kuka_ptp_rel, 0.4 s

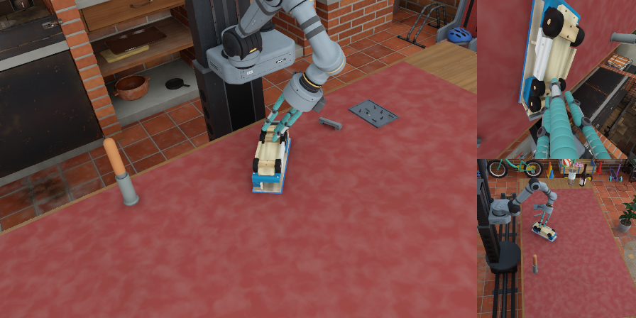R joints 23 -35 36 106 -46 82 -17, 457 -114 102, -37 -44 -82, 39 -87 29, 37. Torso joints 676. Base. Camera 1436 -639 906, -72 29 -63, 46 88 -13

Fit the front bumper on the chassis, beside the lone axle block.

PTP_REL {A1 -1.89, A2 -3.56, A3 -9.87, A4 3.95, A5 6.02, A6 0.18, A7 0.29}
GRIP(57.1)
